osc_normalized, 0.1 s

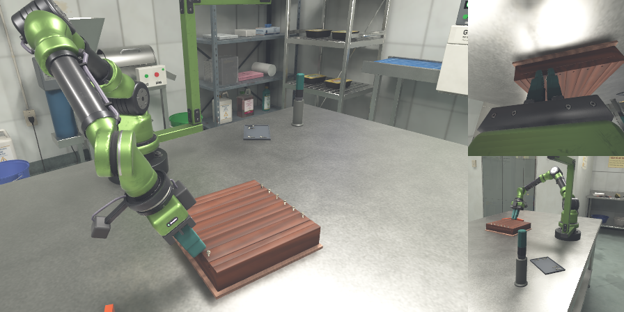R 441 -88 62, 3 45 -89, -99 13 3, 11. Camera 847 -312 432, -72 56 -41, 62 78 -2

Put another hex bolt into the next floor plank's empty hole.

[-0.001, 0.007, 0.019, 0.000, 0.000, 0.000, 0.77]
